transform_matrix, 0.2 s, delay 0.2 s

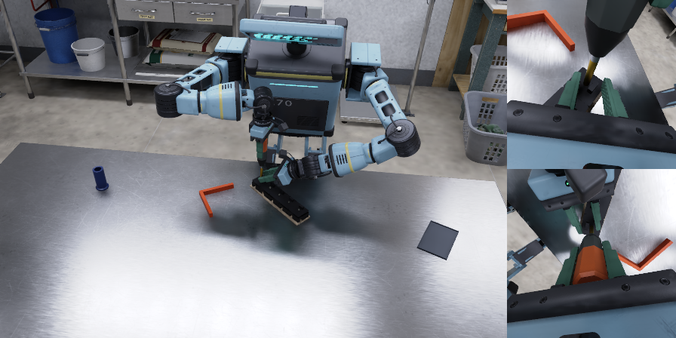R 336 -90 166, 1 0 -100, 97 -25 1, 33. L 333 -81 53, -22 -84 -50, -97 25 0, 33. Base. Camera 1673 74 1133, -78 -11 -61, -14 99 0
right matrix: 0.250 0.968 0.010 0.336 0.968 -0.250 -0.001 -0.090 0.002 0.010 -1.000 0.166; gripper: 0.033
left matrix: -0.126 -0.967 -0.221 0.333 -0.482 0.254 -0.838 -0.081 0.867 0.001 -0.498 0.053; gripper: 0.033
base: 0.000 0.000 0.000

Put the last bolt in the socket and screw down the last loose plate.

right matrix: 0.251 0.968 0.005 0.336 0.968 -0.251 -0.001 -0.091 0.000 0.005 -1.000 0.162; gripper: 0.000
